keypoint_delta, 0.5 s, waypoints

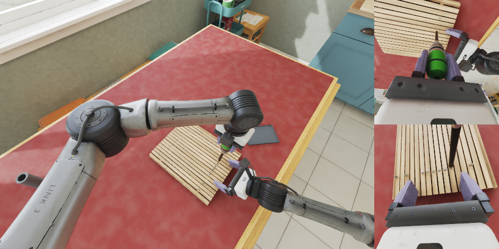R 149 632 175, -66 53 53, 63 0 78, 94. L 134 479 234, 0 100 0, 78 0 -63, 37. Base. Head 0 58. Camera 680, 0 84 54, 100 0 0

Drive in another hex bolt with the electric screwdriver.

R500500500500501500500501500 L500504500493500506508500494 B500500500 E499500
